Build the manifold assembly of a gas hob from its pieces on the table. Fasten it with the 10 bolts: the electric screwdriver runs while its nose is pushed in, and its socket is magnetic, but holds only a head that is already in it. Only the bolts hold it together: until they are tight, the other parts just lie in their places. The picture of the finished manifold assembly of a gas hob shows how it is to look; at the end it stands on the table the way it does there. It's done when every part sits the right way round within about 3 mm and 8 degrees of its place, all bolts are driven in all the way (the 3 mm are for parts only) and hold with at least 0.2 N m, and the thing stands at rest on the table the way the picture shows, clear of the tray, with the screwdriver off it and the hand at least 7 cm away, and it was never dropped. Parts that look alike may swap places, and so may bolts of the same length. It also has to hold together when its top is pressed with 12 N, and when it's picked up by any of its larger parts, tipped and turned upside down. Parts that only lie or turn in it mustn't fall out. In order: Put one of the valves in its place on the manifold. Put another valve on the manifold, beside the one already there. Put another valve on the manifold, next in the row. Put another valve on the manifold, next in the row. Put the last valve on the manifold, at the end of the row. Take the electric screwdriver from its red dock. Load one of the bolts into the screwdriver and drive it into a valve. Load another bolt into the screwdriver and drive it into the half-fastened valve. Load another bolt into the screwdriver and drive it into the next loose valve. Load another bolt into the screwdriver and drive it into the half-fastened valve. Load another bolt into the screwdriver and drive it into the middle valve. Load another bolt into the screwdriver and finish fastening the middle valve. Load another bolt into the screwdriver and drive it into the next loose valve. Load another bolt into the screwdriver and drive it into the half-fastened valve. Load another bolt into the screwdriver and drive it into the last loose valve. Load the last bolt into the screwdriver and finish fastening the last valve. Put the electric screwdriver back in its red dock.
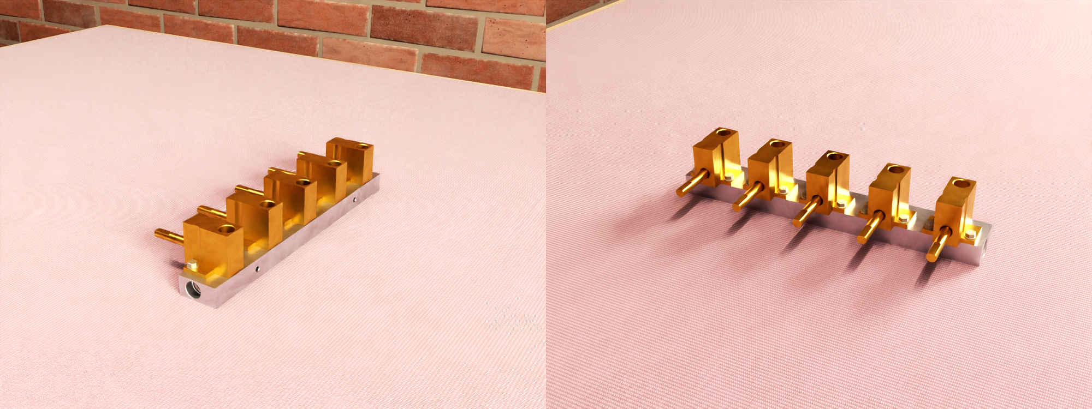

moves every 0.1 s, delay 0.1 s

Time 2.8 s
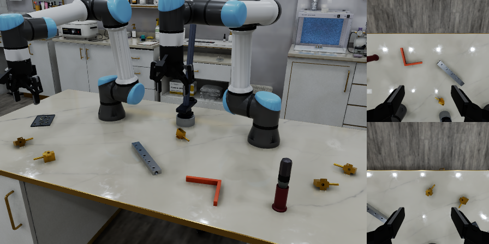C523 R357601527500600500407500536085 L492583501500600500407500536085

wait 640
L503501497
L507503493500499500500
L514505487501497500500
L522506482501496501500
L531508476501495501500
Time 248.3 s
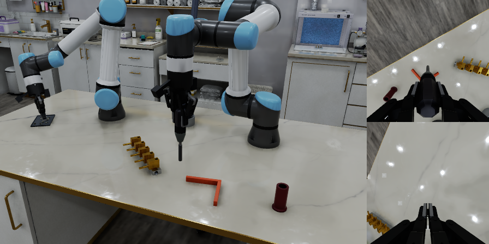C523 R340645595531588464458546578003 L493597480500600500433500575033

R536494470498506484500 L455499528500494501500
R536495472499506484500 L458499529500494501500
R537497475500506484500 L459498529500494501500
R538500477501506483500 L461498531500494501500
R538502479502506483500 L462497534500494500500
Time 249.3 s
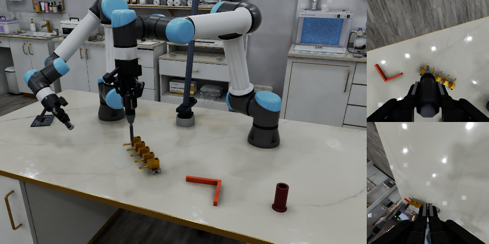C523 R380645569566562459505551586003 L451596515501600500418500557033

R536503488507504485500 L468499541500495501500
R534503489507504485500 L471500540501494501500
R535503490508504485500 L472500542501494500500
R534503492509504486500 L474501542500495500500
R533502494509504486500 L476501542500495501500
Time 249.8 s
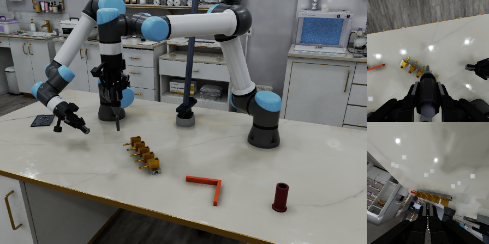C523 R399647563579548462524533591003 L434596538501600500412501548033

R532502495509503486500 L479502540500495501500
R532501496510503486500 L483503535500496500500
R530500497510503488500 L489506527501497500500
R527500498509502489500 L494508518501498500500
R521500499507502491500 L497506509
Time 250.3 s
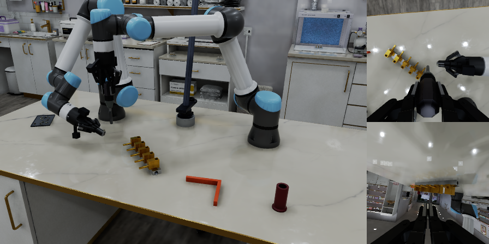C523 R416647561587536465534509594003 L425599557501600500409501541033

R514500500505501494500 L498505503500499500500
R508501501503501496500 L499503501
hold
R501500500 L500499500
hold
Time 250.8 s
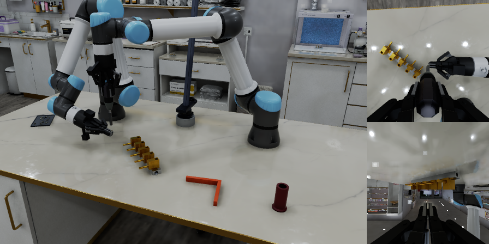C523 R422647561589531466536500593003 L424601558501600500408501540033

hold
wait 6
L499501501
L499503501
L499507502
L498510503
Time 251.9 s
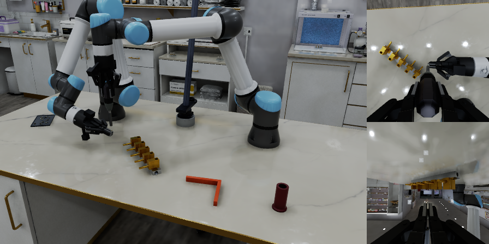C523 R422647561589531466536500593003 L424603559501600500408501540033

L498510504
L499508503
L499505501
L499503499
L500501499
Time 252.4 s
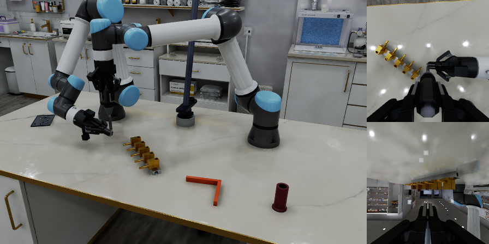C523 R422647561589531466536500593003 L423608560501600500408501540033

L501501500
L501500499
L500500498
L501500499
L502500501
